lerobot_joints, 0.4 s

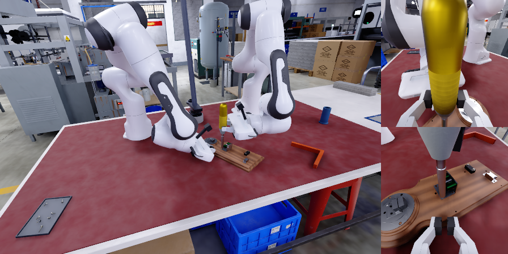R joints -10 35 36 141 107 41 4, 399 -48 35, 0 88 -47, 100 0 0, 8. L joints 31 29 -10 138 98 93 15, 397 12 137, -26 -96 1, -96 26 0, 34. Camera 1099 -321 519, -87 22 -44, 28 96 -6
{"right_j1.pos": -10.1, "right_j2.pos": 35.1, "right_j3.pos": 35.6, "right_j4.pos": 140.8, "right_j5.pos": 106.5, "right_j6.pos": 40.6, "right_j7.pos": 3.6, "right_grip.pos": 10, "left_j1.pos": 31.4, "left_j2.pos": 28.7, "left_j3.pos": -10.3, "left_j4.pos": 137.6, "left_j5.pos": 98.4, "left_j6.pos": 93.5, "left_j7.pos": 14.8, "left_grip.pos": 42}

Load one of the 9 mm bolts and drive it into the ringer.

{"right_j1.pos": -10.1, "right_j2.pos": 35.1, "right_j3.pos": 35.6, "right_j4.pos": 140.8, "right_j5.pos": 106.5, "right_j6.pos": 40.6, "right_j7.pos": 3.6, "right_grip.pos": 11, "left_j1.pos": 31.4, "left_j2.pos": 29.1, "left_j3.pos": -10.3, "left_j4.pos": 137.4, "left_j5.pos": 98.5, "left_j6.pos": 93.5, "left_j7.pos": 14.5, "left_grip.pos": 0}
